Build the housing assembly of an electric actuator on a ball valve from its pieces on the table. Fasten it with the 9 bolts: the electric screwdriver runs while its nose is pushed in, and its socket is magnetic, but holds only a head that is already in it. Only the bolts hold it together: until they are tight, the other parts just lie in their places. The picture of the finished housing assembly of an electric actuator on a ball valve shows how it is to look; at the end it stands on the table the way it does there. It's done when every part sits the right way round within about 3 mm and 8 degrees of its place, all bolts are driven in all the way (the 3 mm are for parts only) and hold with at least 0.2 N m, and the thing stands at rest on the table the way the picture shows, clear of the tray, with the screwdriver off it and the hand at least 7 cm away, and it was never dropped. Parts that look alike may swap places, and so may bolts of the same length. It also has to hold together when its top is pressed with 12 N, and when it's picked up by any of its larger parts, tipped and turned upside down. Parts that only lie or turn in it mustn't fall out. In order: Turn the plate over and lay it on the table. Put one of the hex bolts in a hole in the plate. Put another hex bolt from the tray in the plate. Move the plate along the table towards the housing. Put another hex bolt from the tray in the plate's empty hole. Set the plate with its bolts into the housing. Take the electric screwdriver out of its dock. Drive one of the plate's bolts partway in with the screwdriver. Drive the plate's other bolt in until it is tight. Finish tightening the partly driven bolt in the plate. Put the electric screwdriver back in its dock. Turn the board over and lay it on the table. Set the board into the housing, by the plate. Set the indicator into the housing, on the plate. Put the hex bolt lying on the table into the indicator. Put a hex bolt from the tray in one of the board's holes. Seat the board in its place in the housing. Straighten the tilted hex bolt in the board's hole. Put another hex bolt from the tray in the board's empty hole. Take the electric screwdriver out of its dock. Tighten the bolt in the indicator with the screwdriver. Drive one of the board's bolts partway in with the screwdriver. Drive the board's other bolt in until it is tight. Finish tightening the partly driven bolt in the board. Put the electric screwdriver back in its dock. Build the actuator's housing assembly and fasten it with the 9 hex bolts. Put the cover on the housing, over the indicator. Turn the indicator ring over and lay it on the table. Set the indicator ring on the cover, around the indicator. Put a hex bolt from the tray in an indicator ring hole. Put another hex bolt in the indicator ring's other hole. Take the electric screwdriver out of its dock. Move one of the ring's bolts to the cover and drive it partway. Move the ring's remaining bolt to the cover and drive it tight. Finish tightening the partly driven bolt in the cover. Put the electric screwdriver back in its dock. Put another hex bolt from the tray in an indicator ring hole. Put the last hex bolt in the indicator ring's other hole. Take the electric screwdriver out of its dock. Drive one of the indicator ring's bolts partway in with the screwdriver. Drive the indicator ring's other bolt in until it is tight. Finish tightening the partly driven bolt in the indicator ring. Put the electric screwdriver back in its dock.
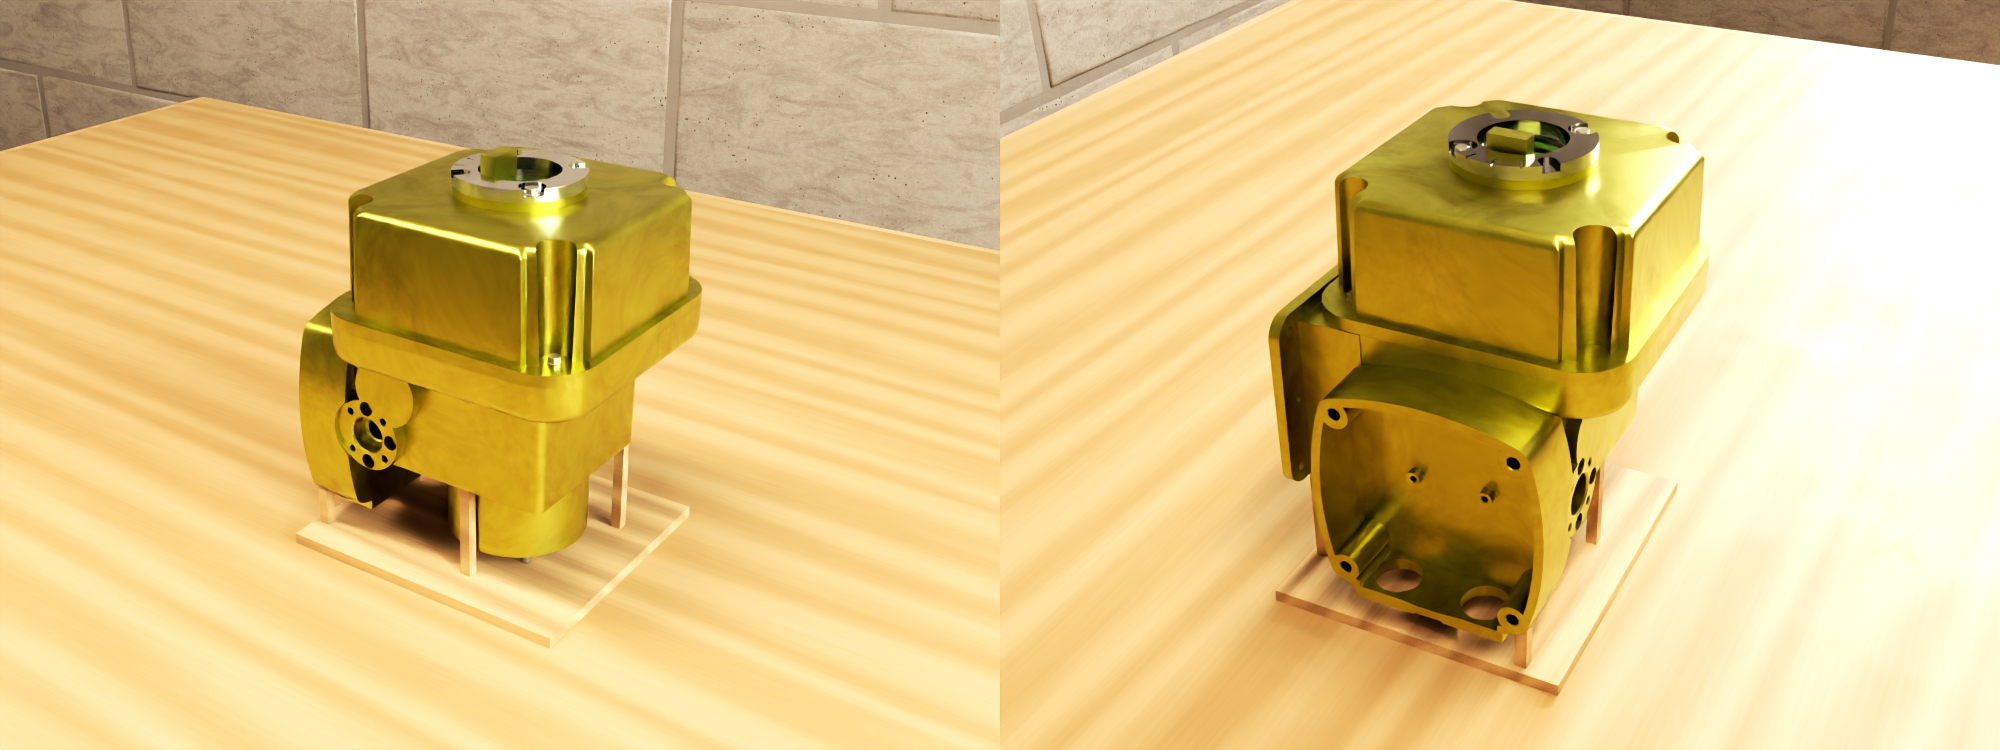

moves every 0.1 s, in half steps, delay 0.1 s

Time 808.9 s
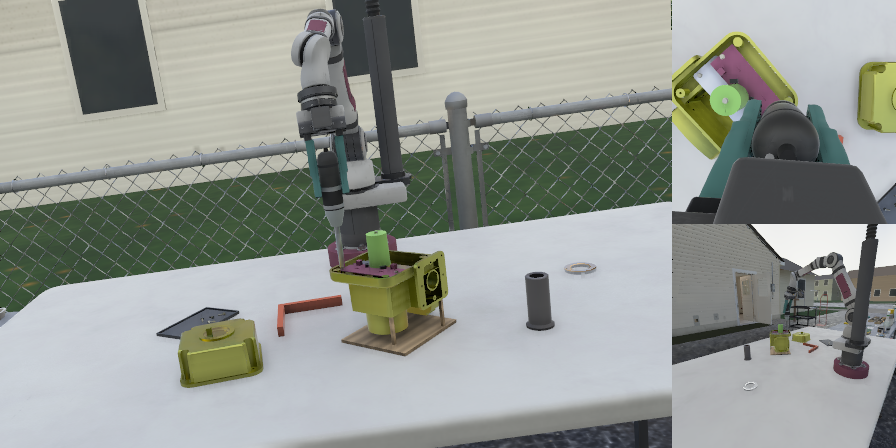C513 R491559547501595469400500495036

hold
hold
R499500502
R498504500
R498506500
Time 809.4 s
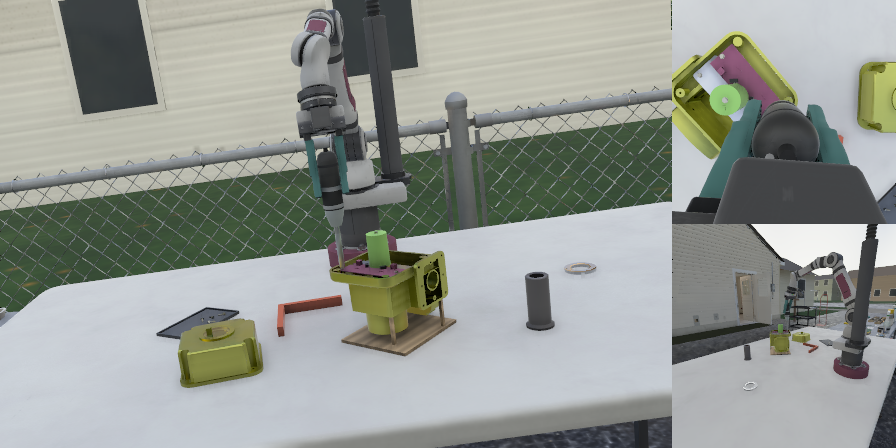C513 R491559547502595469400500495036

R500508500
hold
R500506500
hold
R500506500
